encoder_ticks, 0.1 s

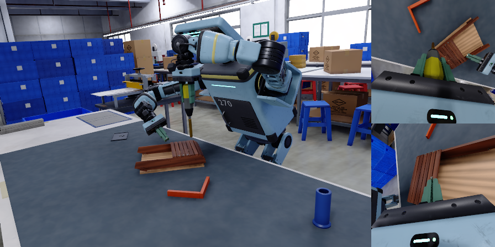R joints 103 48 -84 103 -59 49 -34, 489 -79 103, -9 80 -59, 92 -16 -36, 2. L joints 147 32 -93 91 113 -101 67, 509 153 319, 0 1 -100, 10 -100 -1, 33. Torso joints 356. Base. Camera 1129 1002 513, -56 -79 -27, -80 59 -8
3216,2595,1096,3219,1381,2608,1666,2,3723,2408,992,3085,3335,900,2806,33,356,0,0,2048

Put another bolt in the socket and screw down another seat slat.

3128,2518,1166,3173,1428,2558,1514,4,3724,2408,993,3084,3335,899,2806,0,356,0,0,2048
